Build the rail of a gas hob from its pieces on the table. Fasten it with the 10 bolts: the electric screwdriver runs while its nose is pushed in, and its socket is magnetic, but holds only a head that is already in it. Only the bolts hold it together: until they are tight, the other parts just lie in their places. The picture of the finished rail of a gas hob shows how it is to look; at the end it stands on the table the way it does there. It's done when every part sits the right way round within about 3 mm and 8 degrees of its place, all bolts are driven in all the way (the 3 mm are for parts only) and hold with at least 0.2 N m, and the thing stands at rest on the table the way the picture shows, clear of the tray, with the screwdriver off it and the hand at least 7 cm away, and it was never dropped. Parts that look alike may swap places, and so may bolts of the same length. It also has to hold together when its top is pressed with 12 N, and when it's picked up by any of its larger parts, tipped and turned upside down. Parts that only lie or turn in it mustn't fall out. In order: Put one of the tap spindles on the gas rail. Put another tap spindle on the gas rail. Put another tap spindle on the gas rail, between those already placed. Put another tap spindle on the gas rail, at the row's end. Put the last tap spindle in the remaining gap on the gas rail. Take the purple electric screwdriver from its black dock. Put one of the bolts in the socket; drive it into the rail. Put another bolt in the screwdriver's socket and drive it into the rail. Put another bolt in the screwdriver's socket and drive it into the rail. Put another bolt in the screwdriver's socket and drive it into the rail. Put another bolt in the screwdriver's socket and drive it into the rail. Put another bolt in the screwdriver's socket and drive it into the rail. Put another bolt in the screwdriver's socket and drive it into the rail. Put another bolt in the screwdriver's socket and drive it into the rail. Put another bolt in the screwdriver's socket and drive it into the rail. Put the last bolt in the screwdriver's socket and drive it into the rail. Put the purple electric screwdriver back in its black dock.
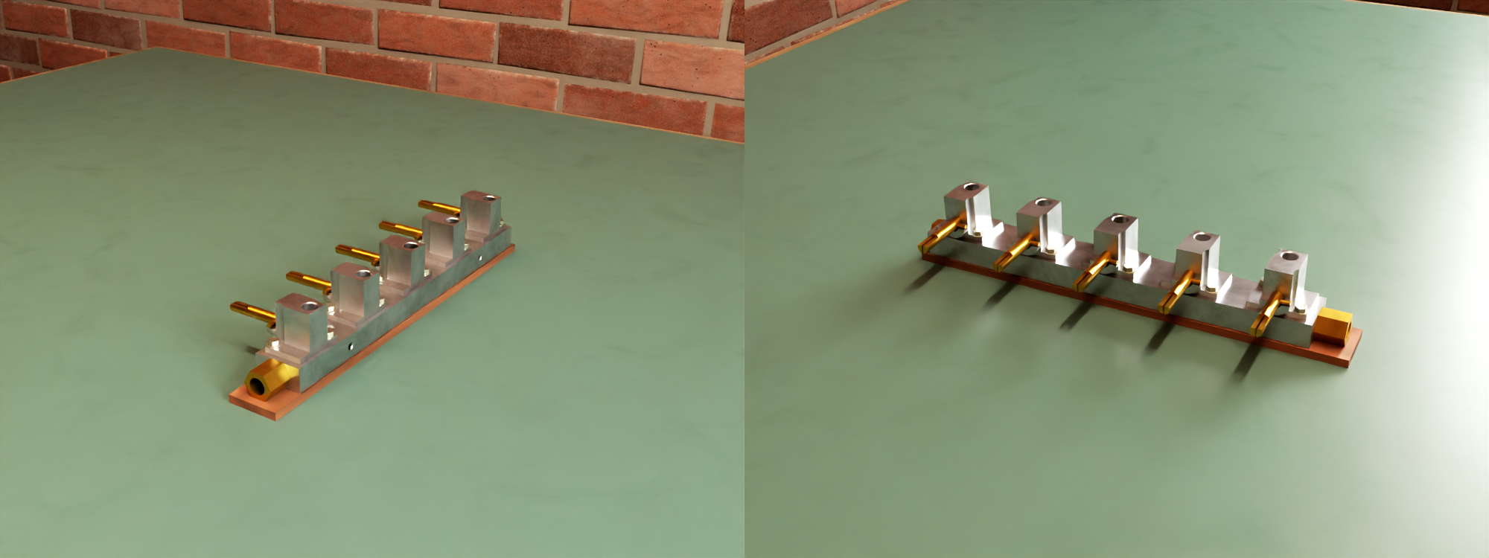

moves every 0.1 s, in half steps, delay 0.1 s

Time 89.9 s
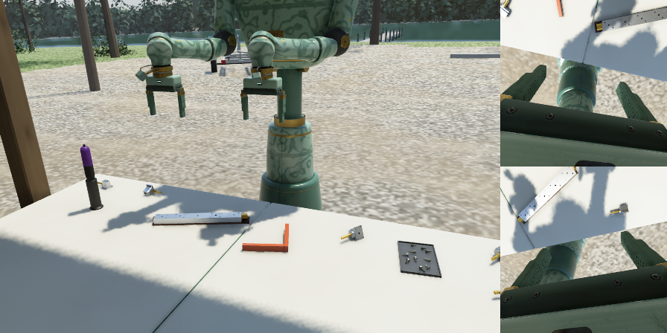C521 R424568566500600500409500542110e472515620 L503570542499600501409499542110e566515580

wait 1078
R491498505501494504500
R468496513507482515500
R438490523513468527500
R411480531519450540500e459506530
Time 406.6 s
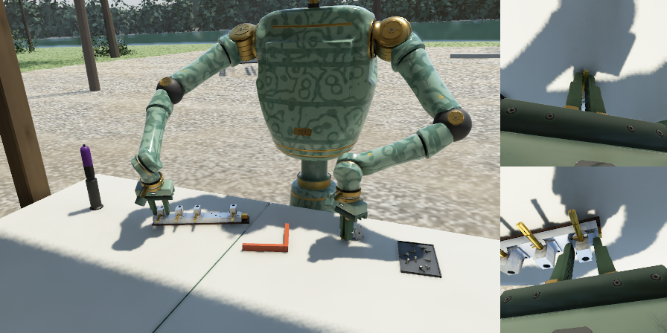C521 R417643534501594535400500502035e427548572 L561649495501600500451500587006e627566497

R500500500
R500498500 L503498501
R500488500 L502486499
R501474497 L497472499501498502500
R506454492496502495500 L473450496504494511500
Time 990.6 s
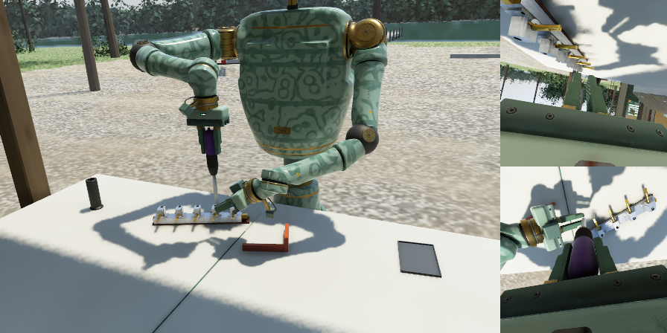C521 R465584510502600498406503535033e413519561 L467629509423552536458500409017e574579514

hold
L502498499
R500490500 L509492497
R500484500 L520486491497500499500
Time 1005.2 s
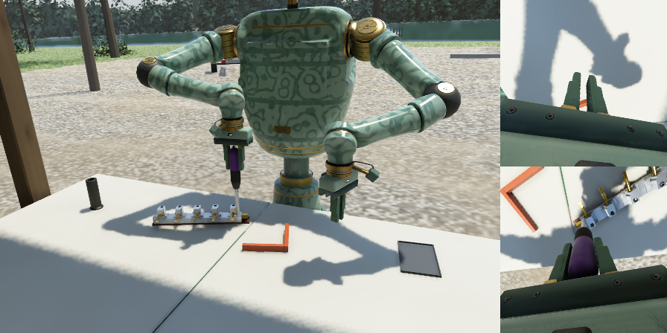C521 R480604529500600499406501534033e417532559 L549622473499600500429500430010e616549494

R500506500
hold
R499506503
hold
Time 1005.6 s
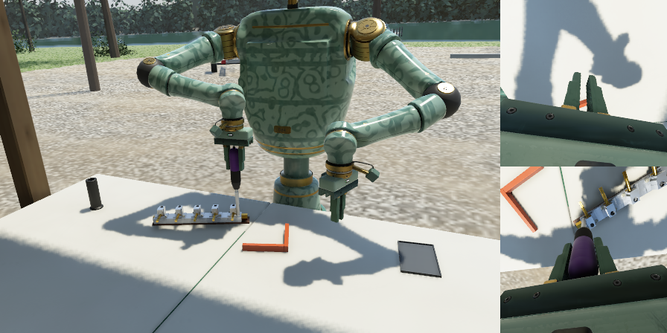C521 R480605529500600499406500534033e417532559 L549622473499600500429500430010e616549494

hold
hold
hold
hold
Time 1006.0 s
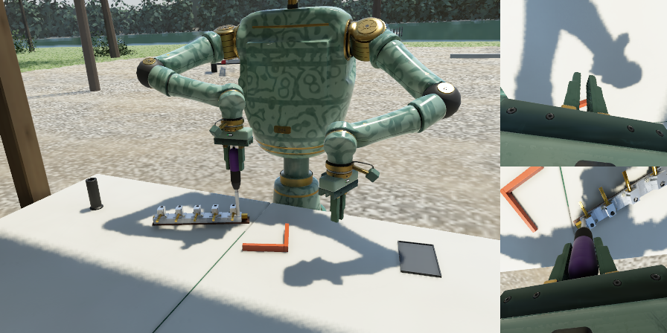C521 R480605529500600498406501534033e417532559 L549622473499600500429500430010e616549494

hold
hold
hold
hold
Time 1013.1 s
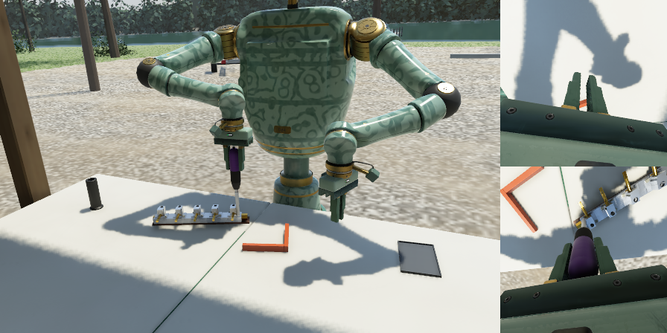C521 R480605529500600498406501534032e417532559 L549622473499600500429500430010e616549494

hold
hold
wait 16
R501482502
R503452501
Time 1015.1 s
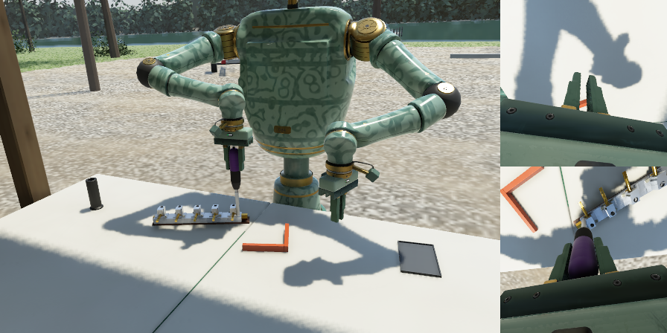C521 R480605529500600498406501534032e417532559 L549622473499600500429500430010e616549494

R494438502500506500500
R481444506500516500500
R458450512500524500500
R432450518500532500500
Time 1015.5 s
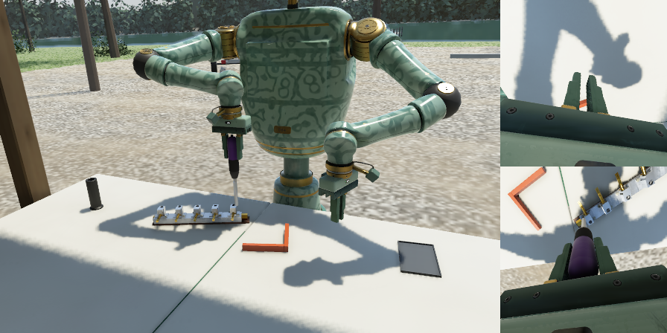C521 R478594529500600498408501540032e414524560 L549622473499600500429500430010e616549494

R415456524500538500500e449468580
R410462528503538501500
R408468528503538501500
R408470528500538500500
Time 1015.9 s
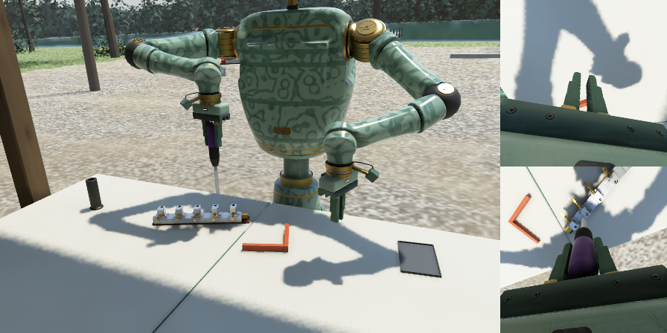C521 R462585534500600499422501562032e404517576 L549622473499600500429500430010e617550493

R406474529500538500500
R404476528501538502500
R402478528501538502500
R404478528501538502500
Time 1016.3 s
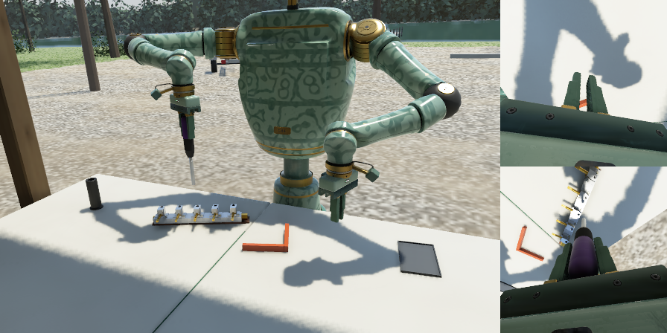C521 R441580540500600499442501582032e398513597 L549622473499600500429500430010e617550493

R401480526501540502500
R401482526500540500500
R402484528500538500500
R404486529501538502500
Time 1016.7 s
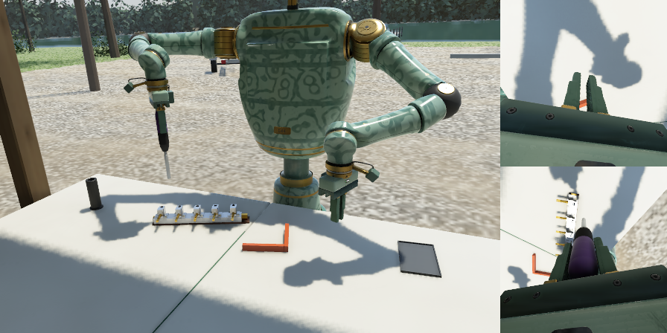C521 R423576545499600499465501594032e398513614 L549622473499600500429500430010e617550494

R404486528501538502500
R404486528501538502500
R404486528501538502500
R404488528501538502500
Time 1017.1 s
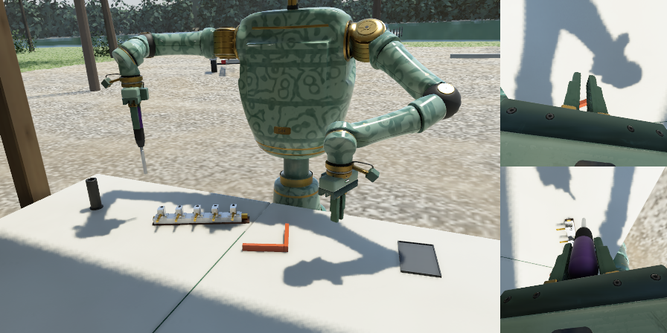C521 R400573552499600500496500600032e400513624 L549622473499600500429500430010e617550493

R404488529501538502500
R403490530501538502500
R402492528501540502500
R404496528501538502500
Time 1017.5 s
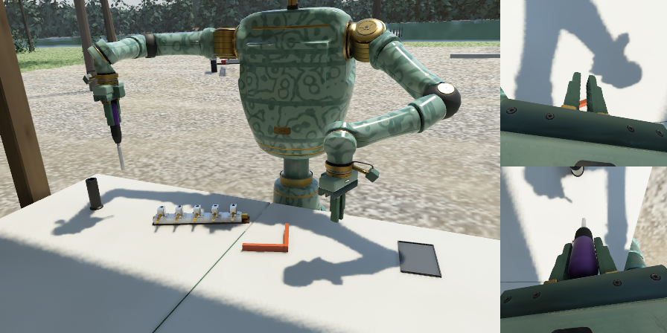C521 R379571558499600500525500597032e400514627 L549622473499600500429500430010e617550493

R404500528501538502500
R404504528501538502500e494492475
R415512524501534502500
R432522518499530504500
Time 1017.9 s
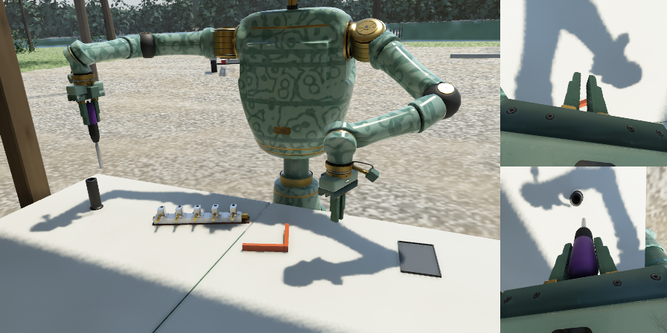C521 R358572564500600501551499586032e399513623 L549622473499600500429500430010e616550494

R458528514501520504500
R481524506501510502500
R496516501
R502508499
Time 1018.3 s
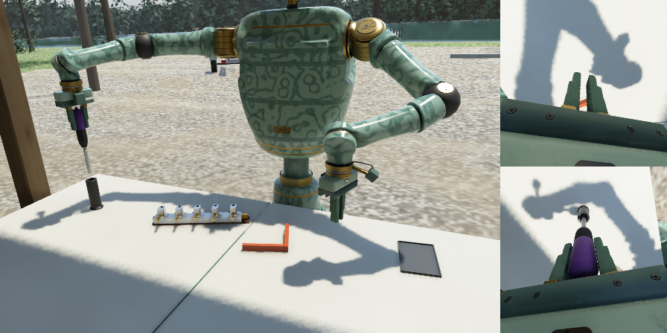C521 R348577567499600501564500577032e398514618 L549622473499600500429500430010e616549494

R502502499
hold
hold
hold
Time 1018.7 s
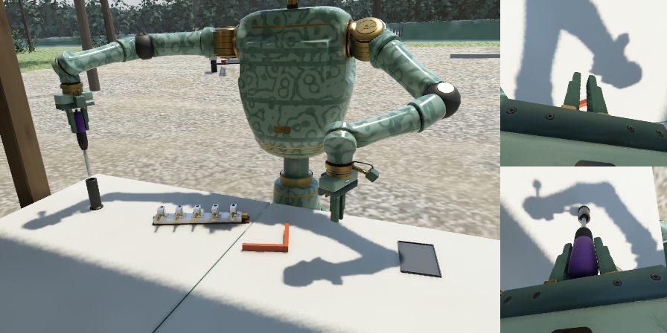C521 R348579567499600501564500577032e398514618 L549622473499600500429500430010e616549494

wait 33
R503502501
R503506501
R503516503
R503524501
R501534502
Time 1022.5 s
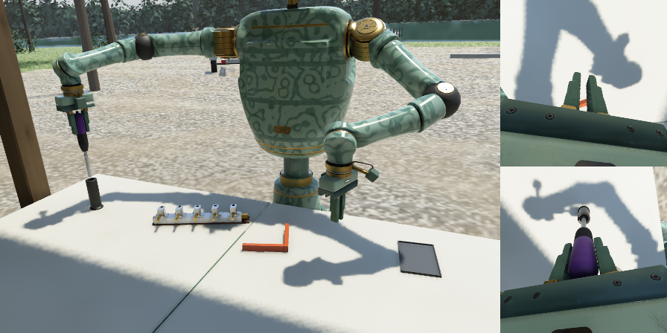C521 R348581567498600501564500577032e398515618 L549622473499600500429500430010e616549494

R500544500
R502554499
R503558501
R501558502
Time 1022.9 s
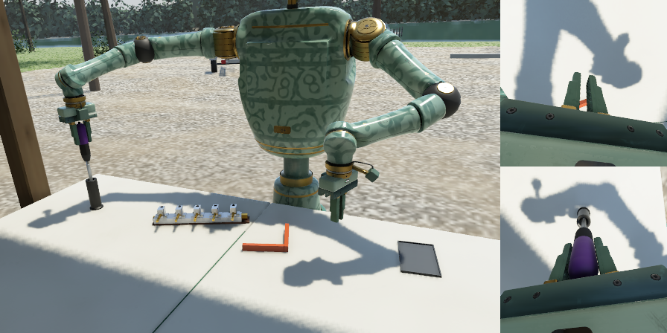C521 R348591567499600501564500577032e398517616 L549622473499600500429500430010e616549494

R500554500
R501546497
R502538499
R501528502
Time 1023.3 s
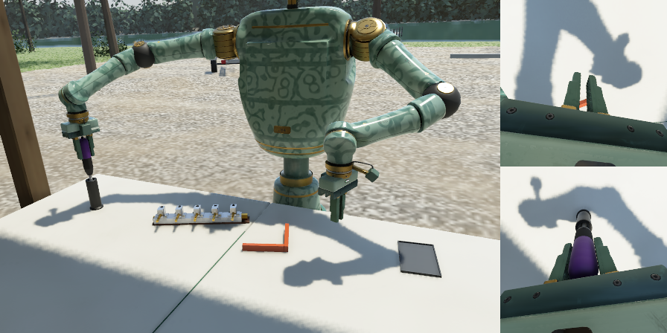C521 R348604567499600501564500577032e398522611 L549622473499600500429500430010e616549494

R501518502
R502510499
R502506499
R500502500
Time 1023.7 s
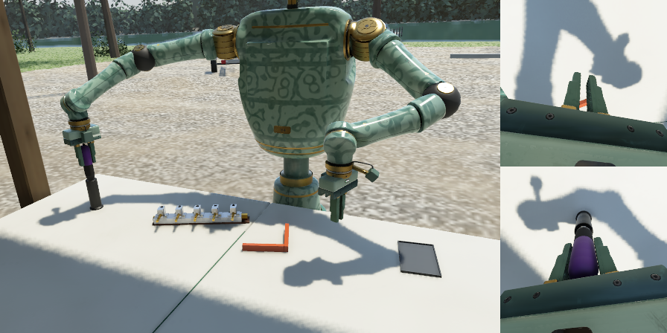C521 R348609567499600501564500577032e398524609 L549622473499600500429500430010e616549494

hold
hold
hold
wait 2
R502500499498502501523
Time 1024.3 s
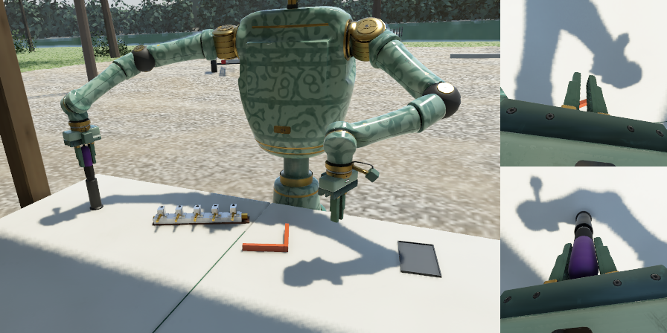C521 R348610567499600502564500577032e398524609 L549622473499600500429500430010e616549494

hold
R501500502500500500500
hold
R501496502e499492498
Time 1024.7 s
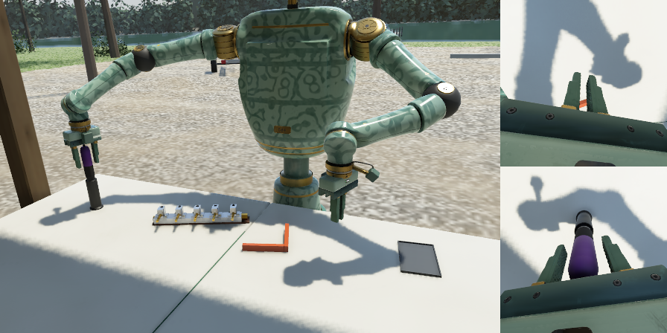C521 R348610567498600501565500576055e398524609 L549622473499600500429500430010e616549494

R501484502
R502470499
R503454501
R502442499
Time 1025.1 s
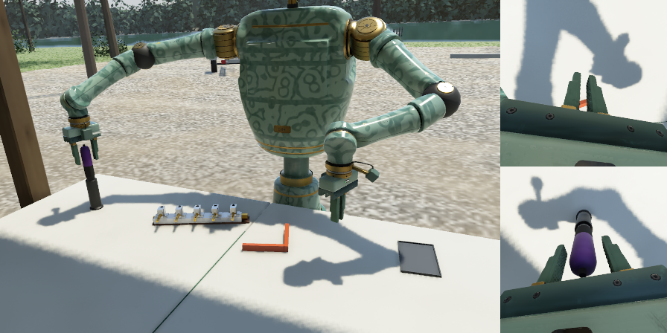C521 R349606567498600501564500576055e398522610 L549622473499600500429500430010e616549494

R500438500
R500440500
R501446502
R502456499
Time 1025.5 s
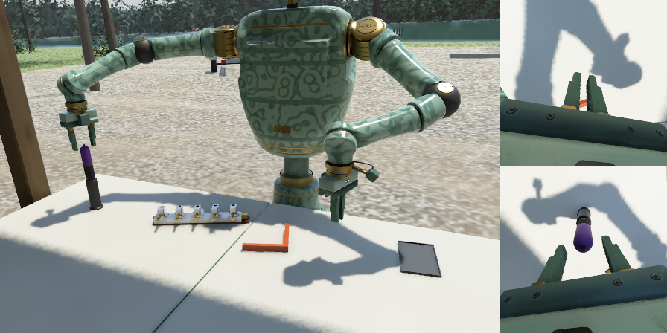C521 R349592567498600501565501576055e398518615 L549622473499600500429500430010e616549494

R502466499
R503474501
R501484502
R500490500
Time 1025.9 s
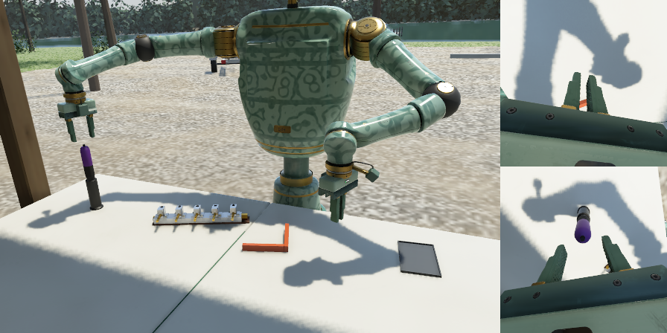C521 R349586567498600501564500576055e398516617 L549622473499600500429500430010e616549494

hold
hold
hold
hold
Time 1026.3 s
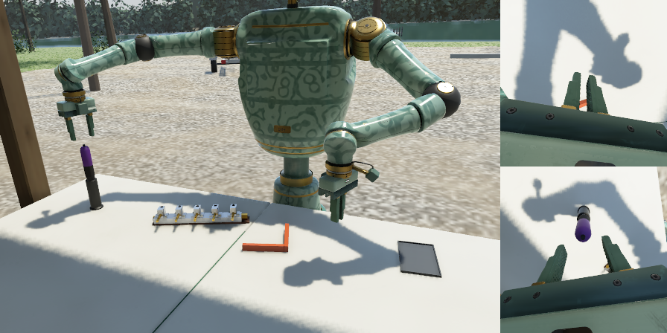C521 R349585567498600501565500576055e398515617 L549622473499600500429500430010e616549494

hold
hold
hold
hold
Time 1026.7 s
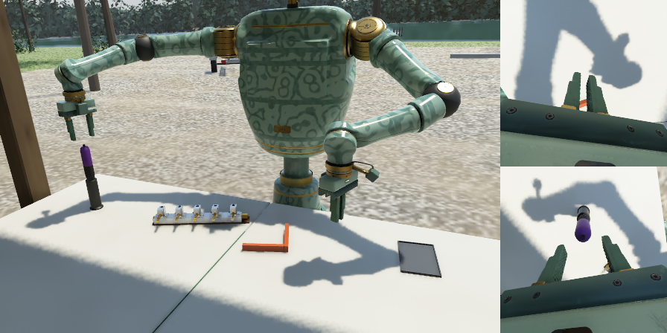C521 R349585567498600501565500576055e398515617 L549622473499600500429500430010e616549494

hold
hold
hold
hold
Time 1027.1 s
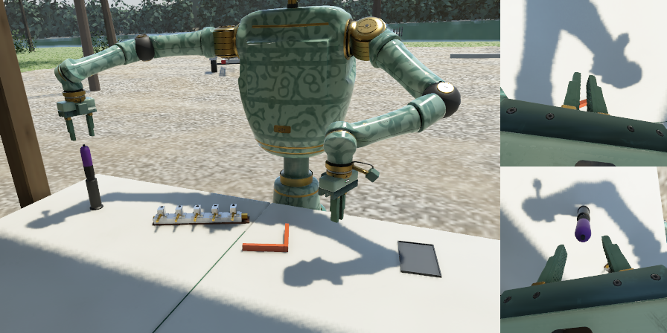C521 R349585567498600501565500576055e398515617 L549622473499600500429500430010e616549494

done
